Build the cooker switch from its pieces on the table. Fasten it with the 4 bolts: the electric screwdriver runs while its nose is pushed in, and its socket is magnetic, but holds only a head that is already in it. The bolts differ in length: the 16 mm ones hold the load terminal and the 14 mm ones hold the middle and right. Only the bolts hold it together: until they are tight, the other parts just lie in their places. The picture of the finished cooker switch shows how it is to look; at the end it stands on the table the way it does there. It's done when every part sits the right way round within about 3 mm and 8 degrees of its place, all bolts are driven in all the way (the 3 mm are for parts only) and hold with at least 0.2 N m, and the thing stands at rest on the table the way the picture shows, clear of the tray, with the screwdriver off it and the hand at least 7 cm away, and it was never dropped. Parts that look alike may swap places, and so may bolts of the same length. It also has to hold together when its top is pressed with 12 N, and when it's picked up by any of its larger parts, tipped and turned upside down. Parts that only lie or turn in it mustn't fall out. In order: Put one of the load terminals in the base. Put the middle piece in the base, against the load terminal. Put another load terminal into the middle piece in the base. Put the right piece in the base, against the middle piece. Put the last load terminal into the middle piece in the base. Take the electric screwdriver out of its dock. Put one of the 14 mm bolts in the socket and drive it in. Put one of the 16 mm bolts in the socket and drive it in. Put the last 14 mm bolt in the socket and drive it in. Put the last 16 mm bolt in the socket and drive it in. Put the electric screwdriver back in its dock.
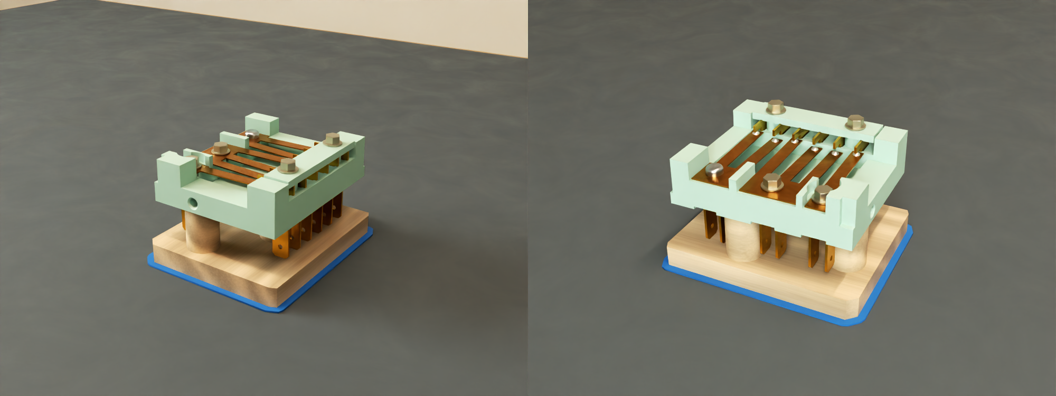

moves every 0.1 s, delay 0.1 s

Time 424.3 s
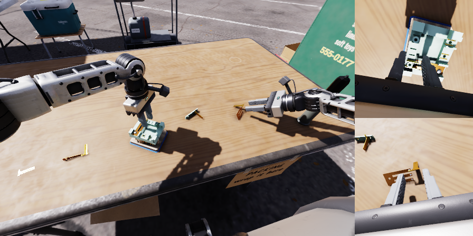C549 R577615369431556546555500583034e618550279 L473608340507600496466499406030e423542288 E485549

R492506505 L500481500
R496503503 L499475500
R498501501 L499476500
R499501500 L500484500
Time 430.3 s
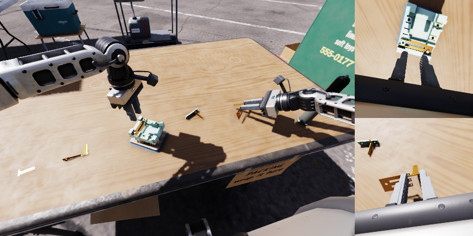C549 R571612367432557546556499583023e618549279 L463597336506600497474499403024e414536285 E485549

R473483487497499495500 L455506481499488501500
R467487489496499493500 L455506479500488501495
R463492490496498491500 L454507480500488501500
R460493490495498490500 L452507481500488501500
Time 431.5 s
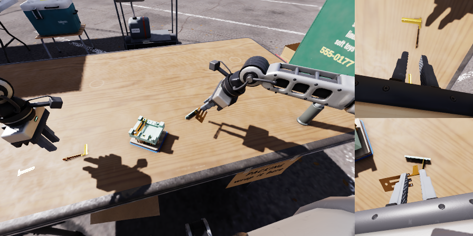C549 R524599353458586528547495588023e608548295 L402603311503600499528498404022e377536246 E485549

R463493490495497489500 L453508480500489502500
R463493490495497490500 L459510481500490501500
R462491489494497490500 L467512485500491501500
R461490488494497490500 L475513489500494501500
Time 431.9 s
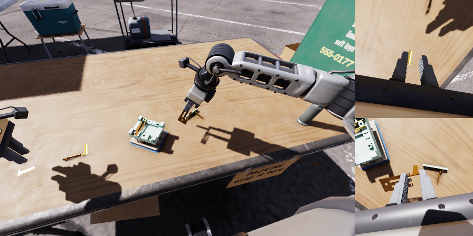C549 R508596348471594519543495590023e592551308 L383606302501600499543499410022e374536234 E485549

R461490488494497490500e451492523 L485512495500497500500
R461491488494498490500 L494510498500498500500e500499501
R461491489494498491500 L499506501
R461491489494497491500 L500502501
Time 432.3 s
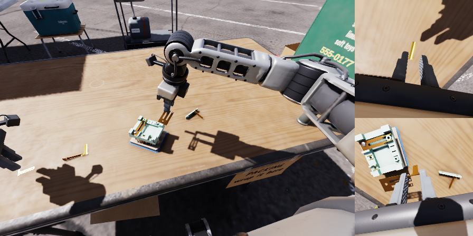C549 R491592343485598509538497592023e571548318 L377611300501600499548499412022e373536231 E485549

R464495491494497491500
R468500493496498493500
R478507496497498496500
R488512498498499497500
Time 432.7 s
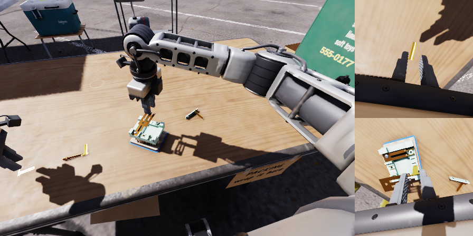C549 R477591340497600501535500594023e549544321 L377612301501600499548499412022e373536232 E485549

R496512499
R500510500
R501506500
hold
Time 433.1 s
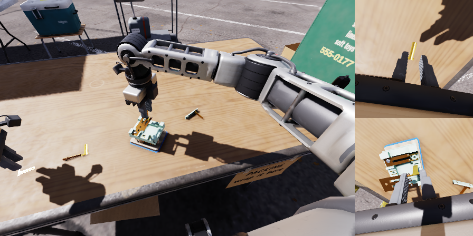C549 R475595339499600500534501594023e544546320 L377611301500600499548499412022e373536232 E485549

hold
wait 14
R501502500
R501504501
R501505501
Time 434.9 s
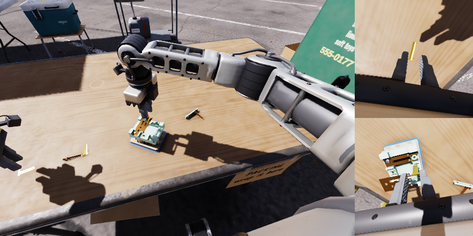C549 R475596339498600500534501594023e545546320 L377611301501600499548499412022e373536232 E485549

R500504501
hold
hold
hold
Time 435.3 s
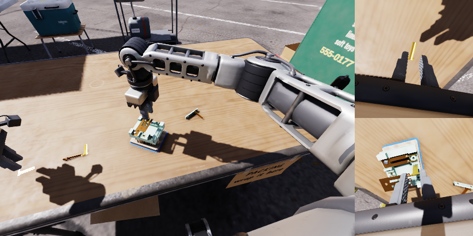C549 R475597340498600500534501594023e545547320 L377611301501600499548499412022e373536232 E485549

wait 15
R500501501
R500503501
R500505500
hold
hold
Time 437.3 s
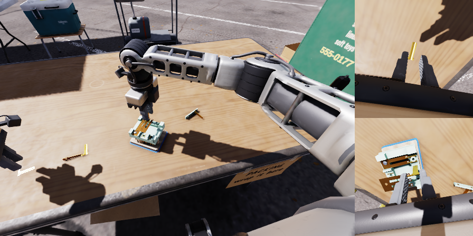C549 R475599340498600500534501594023e544547319 L377611301501600499548499412022e373536232 E485549

hold
hold
Re500496501
hold
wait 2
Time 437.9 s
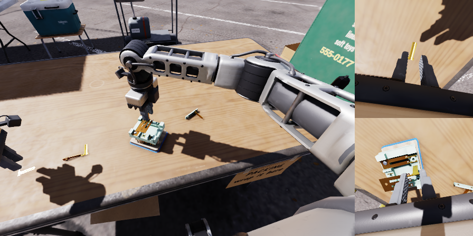C549 R475599340499600500534501594023e545547320 L377612301501600500548499412022e373536232 E485549

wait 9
R500503500
R500507500
R500511500
R500515500
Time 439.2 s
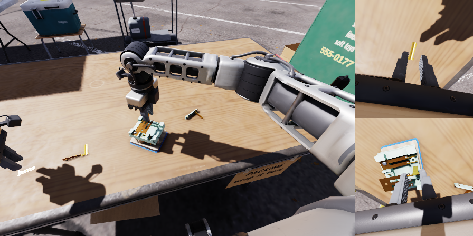C549 R475600340498600500534501594023e545547319 L377612301501600499548499412022e373536232 E485549

R500516500
R500513500
R500508500
hold
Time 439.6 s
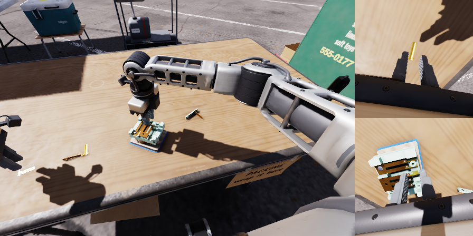C549 R475606340498600500534501594023e544550319 L377612301501600499548499412022e373536232 E485549

hold
hold
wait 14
R500501500
R500502500
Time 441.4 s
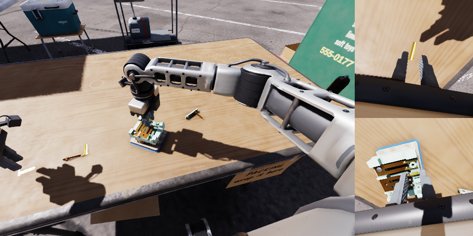C549 R475607340498600500534501594023e544550319 L377612301501600499548499412022e373536232 E485549

R500503499
R500503500
hold
hold
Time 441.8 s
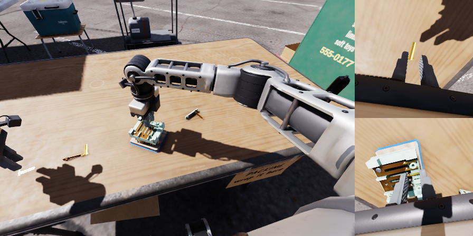C549 R475608340498600500534501594023e544551318 L377612301500600500548499412022e373536232 E485549

hold
hold
Re500495502
hold
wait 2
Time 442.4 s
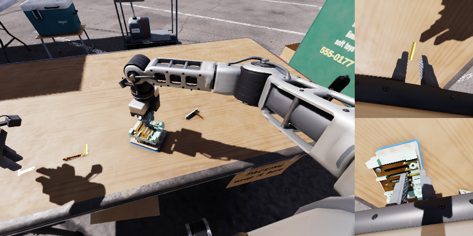C549 R475608340498600500534501594023e544549319 L377611301500600499548499412022e373536232 E485549

hold
hold
hold
hold
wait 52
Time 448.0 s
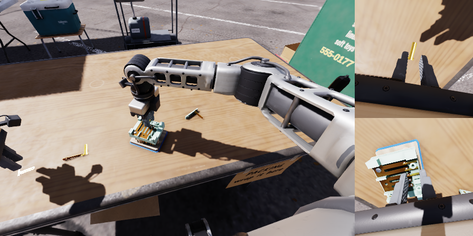C549 R475608340498600500534501594023e544549319 L377611301500600500548499412022e373536232 E485549

hold
hold
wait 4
R500500500500500500515
R500500500500500500508 L500504500
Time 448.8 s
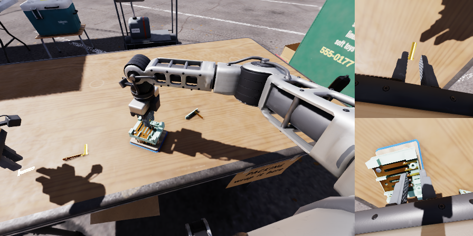C549 R475608340498600500534501594024e544549319 L377611301500600500548499412022e373536232 E485549

R500500500500500500497 L499510500
L499517500500501500500
R500499500500500500497 L499523500
R500495500 L499521501
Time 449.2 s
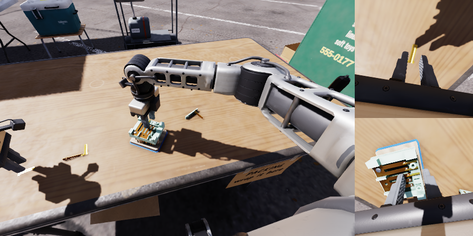C549 R475608340498600500534501594034e544549319 L377617301501600499547499412022e374537233 E485549

R500490501 L500516501
R501482500 L500511501
R501475499 L500507500
R500476499 L500503500
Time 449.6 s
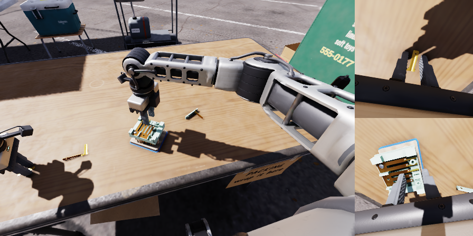C549 R475602340498600500534501594031e545547320 L377623301501600500547499412022e374540235 E485549

R499483500
R499491501 L500503499500500500500
hold
hold
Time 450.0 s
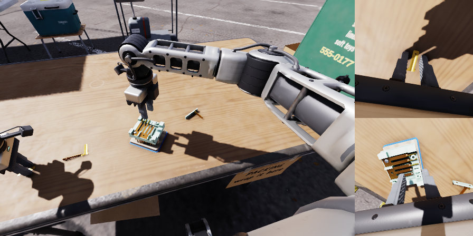C549 R475596340498600500534501594031e545544320 L377623301500600500547500412022e374540234 E485549

L500503499500500500497
hold
L500503500500500500497
hold
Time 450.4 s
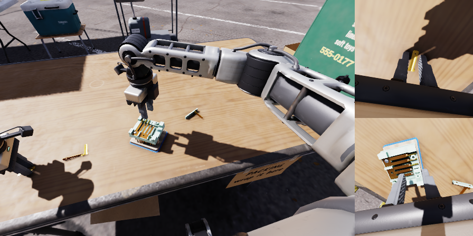C549 R475596340498600500534501594031e545543321 L377623301500600500547500412017e374540234 E485549

L500503500500500500497
hold
L500503500500500500497
hold
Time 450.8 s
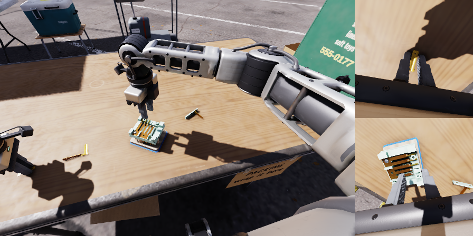C549 R475596340498600500534501594031e545544321 L377623301500600500547500412013e374540234 E485549

L500503500500500500497
hold
L500503500500500500497
hold
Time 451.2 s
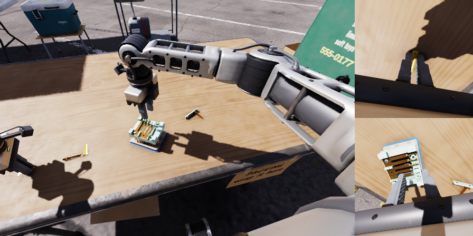C549 R475596340498600500534501594031e545544321 L377623301500600500547500412010e374540234 E485549

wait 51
R499500500
R496497498503499502500 L501500500
R491493496506499505503 L501496500
R484484493511499509500 L502487500
R477475490516498513500 L503479501500498499500
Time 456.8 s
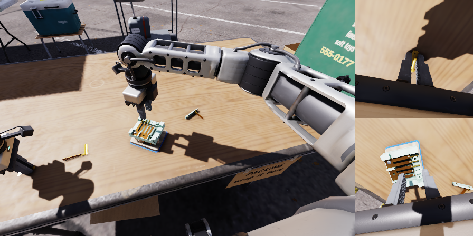C549 R473594339495600504533498594032e546543321 L378623301500600500547500412010e374540234 E485549

R470467486521498516500 L507476503499493497500
R467463484523498517500 L513476506498488494500
R468465484522498516500 L522479511497482491500
R472470486519498514500 L529483515496476489500
